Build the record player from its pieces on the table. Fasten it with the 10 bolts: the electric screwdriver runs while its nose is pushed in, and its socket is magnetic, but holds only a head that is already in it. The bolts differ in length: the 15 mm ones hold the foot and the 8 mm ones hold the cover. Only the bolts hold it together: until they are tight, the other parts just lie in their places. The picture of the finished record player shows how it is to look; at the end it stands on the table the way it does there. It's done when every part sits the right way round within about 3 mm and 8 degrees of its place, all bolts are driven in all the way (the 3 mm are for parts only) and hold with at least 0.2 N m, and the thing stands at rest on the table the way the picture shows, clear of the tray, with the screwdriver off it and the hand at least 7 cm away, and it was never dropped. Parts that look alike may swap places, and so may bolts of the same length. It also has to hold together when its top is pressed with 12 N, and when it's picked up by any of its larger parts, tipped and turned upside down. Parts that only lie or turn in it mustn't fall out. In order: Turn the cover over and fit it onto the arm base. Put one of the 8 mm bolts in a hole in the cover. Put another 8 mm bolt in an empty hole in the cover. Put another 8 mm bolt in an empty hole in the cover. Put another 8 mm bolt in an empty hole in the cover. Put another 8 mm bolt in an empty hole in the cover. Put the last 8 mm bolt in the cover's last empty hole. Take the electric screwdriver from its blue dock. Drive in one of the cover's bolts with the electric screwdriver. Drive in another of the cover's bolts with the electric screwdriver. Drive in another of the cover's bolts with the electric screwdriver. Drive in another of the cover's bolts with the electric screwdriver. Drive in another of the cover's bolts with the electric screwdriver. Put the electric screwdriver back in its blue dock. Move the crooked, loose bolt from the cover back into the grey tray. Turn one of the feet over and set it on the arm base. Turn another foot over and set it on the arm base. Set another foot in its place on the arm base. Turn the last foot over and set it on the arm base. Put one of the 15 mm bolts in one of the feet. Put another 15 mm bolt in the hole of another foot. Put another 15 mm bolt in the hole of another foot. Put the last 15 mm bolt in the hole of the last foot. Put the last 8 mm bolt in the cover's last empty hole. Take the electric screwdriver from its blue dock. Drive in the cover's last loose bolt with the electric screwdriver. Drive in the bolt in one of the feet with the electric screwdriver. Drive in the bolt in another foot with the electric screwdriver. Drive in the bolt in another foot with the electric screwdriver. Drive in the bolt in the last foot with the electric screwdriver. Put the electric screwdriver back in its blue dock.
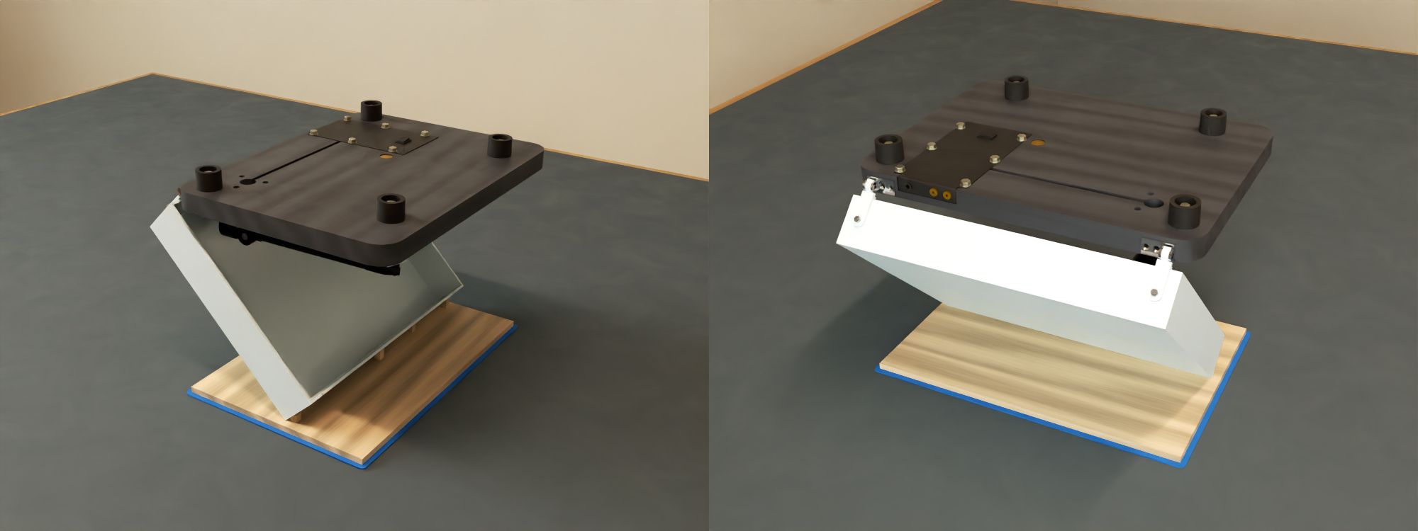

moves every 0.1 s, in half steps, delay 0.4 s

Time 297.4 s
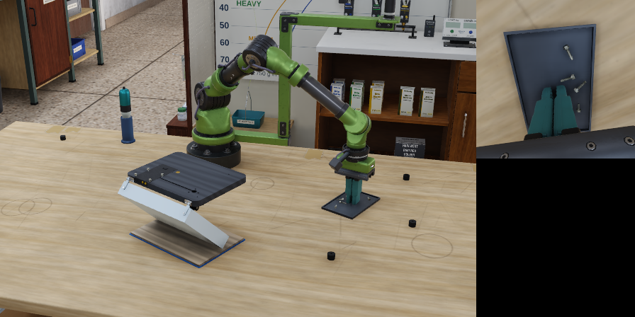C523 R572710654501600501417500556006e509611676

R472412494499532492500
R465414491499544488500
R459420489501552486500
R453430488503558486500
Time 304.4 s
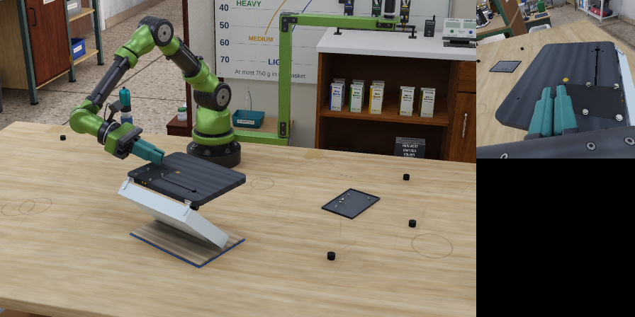C523 R447663624588533467465501406006e440599690

hold
hold
hold
R500500500
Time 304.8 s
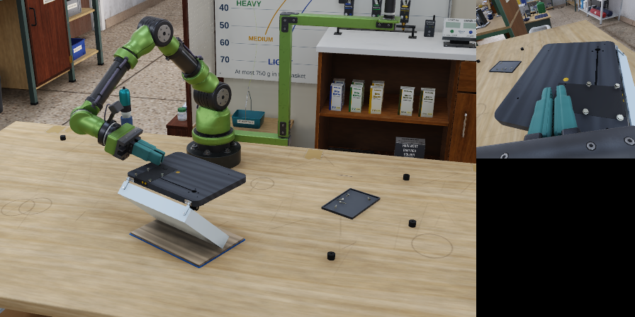C523 R447663624588533467465500406006e440600690

R500496500
R502496502
R502500502
R500506502
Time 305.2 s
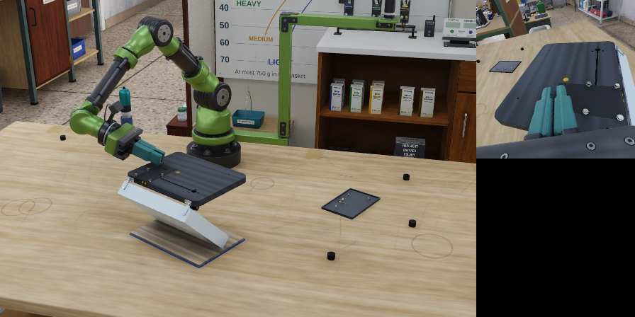C523 R447663624588533467465500406006e440600690

R500506500
R500504500
hold
hold
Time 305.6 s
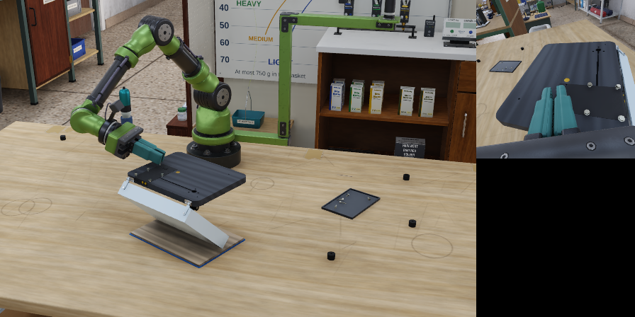C523 R448663624588533467465500406006e440599690

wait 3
R500502500
R500504500
R500506500
hold
R500504500
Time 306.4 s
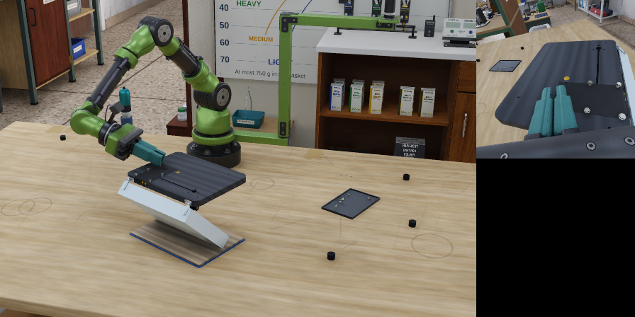C523 R448664624588533467465500406006e440599690

hold
hold
hold
hold
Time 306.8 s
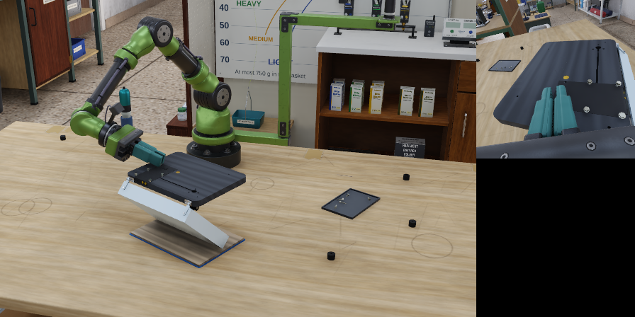C523 R448665624588533467465500406006e439600689

hold
R500502500500500500514
R500502502500500500508
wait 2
R500498500
R498492500
R496486502
R492482503
R490478503
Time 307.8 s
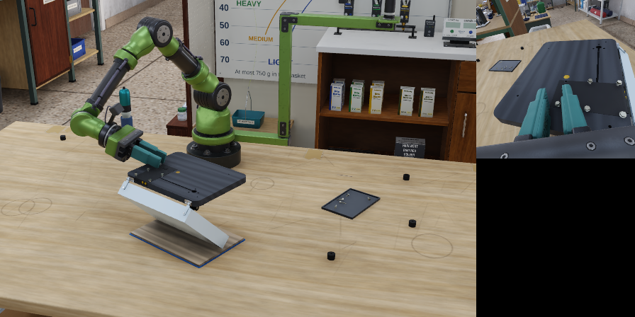C523 R448665624588533467465500406020e439600689

R492484503
hold
R500500500
hold
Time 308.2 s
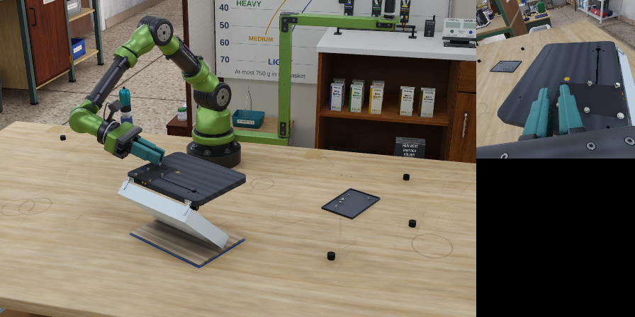C523 R447662625588533467465500406014e440599690

hold
hold
hold
hold
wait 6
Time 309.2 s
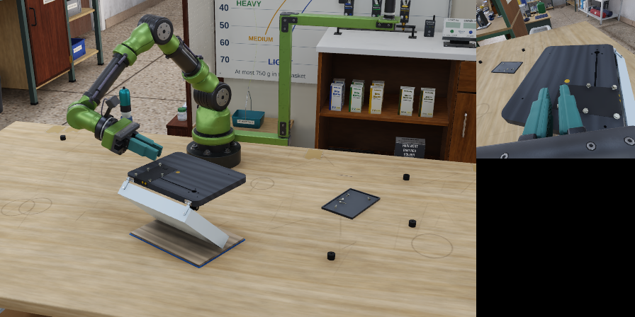C523 R446660625588533467465500406014e439599691

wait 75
R504496500500500502500
R510488503500498504500
R521480508497498508496
R537474513495496516500
R555472518492492523500
R574472522490490529506
R588478523487488533500
R592484525489486535500
